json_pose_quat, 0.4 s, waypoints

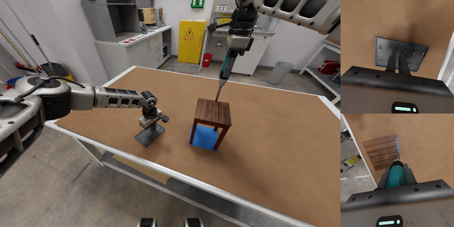R 546 -214 344, -1 -1 -100, 96 -28 -1, 34. L 504 94 31, 0 0 -100, -75 66 0, 9. Base. Head 0 44. Camera 122 0 531, 72 0 -70, 0 -100 0
{"right": {"position": [0.546, -0.214, 0.344], "rotation": [0.001, 0.799, 0.601, -0.007], "gripper": 0.034}, "left": {"position": [0.504, 0.094, 0.031], "rotation": [0.000, 0.410, -0.912, -0.001], "gripper": 0.009}, "base": [0.000, 0.000, 0.000], "head": [-0.001, 0.770]}

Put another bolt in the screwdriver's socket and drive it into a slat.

{"right": {"position": [0.546, -0.214, 0.341], "rotation": [0.001, 0.799, 0.601, -0.001], "gripper": 0.001}, "left": {"position": [0.505, 0.094, 0.031], "rotation": [0.002, 0.410, -0.912, 0.002], "gripper": 0.010}, "base": [0.000, 0.000, -0.001], "head": [-0.005, 0.760]}
